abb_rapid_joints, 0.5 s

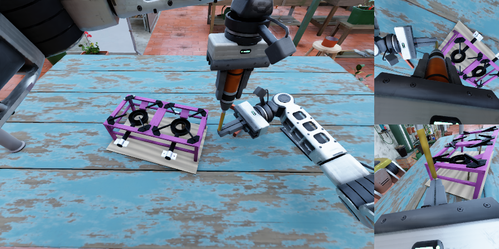R joints 30 32 -29 78 118 -94 93, 404 -109 90, -34 91 -22, 94 35 -1, 1. L joints 103 -3 -86 77 102 -96 88, 400 -97 243, 0 -1 -100, -11 99 -1, 34. Torso joints 357. Base. Head 0 50. Camera 117 0 465, 64 0 -77, 0 -100 0
T_ROB_R: MoveAbsJ [30.3,31.9,-29.2,77.6,117.9,-94.1,92.8], vmax, fine, tool0;
T_ROB_R: g_MoveTo 1.0;
T_ROB_L: MoveAbsJ [102.8,-3.4,-85.8,76.9,101.6,-96.0,88.0], vmax, fine, tool0;
T_ROB_L: g_MoveTo 34.3;
Set_torso [356.8];
Set_base [0.0,0.0,0.0];
Set_head [-0.1,49.9];

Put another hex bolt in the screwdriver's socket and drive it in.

T_ROB_R: MoveAbsJ [30.4,31.9,-29.1,77.6,118.2,-94.2,92.8], vmax, fine, tool0;
T_ROB_R: g_MoveTo 0.4;
T_ROB_L: MoveAbsJ [101.9,-3.8,-85.0,76.8,100.5,-97.0,74.6], vmax, fine, tool0;
T_ROB_L: g_MoveTo 24.3;
Set_base [-0.1,0.0,0.0];
